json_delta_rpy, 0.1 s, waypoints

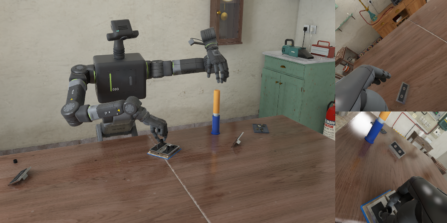R 535 103 48, 5 14 -99, 31 94 14, 3, tips 17 34 124, 16 60 125, 6 45 63, -10 43 56, -22 42 51. L 485 395 312, 0 -1 -100, -100 -3 0, 96, tips 15 12 123, 21 -106 124, 4 -106 125, -13 -107 122, -28 -104 102. Base. Camera 1865 -276 671, -90 28 -33, 30 95 -2

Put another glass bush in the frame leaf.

{"right": {"position": {"x": -0.7, "y": 0.1, "z": -1.8}, "rotation": {"roll": -4.3, "pitch": 1.7, "yaw": 0.0}, "grip": 0.00, "thumb": {"thumb_x": 0.6, "thumb_y": 10.8, "thumb_z": -3.7}, "index": {"index_x": 1.2, "index_y": -10.9, "index_z": -3.2}, "middle": {"middle_x": -0.1, "middle_y": -0.8, "middle_z": 0.5}, "ring": {"ring_x": -0.4, "ring_y": -0.4, "ring_z": 0.1}, "little": {"little_x": 0.8, "little_y": -0.8, "little_z": 0.8}}, "left": {"position": {"x": 0.0, "y": -0.4, "z": 0.0}}, "base": {"forward": 0.0, "left": 0.4, "turn_left": 0.0}}
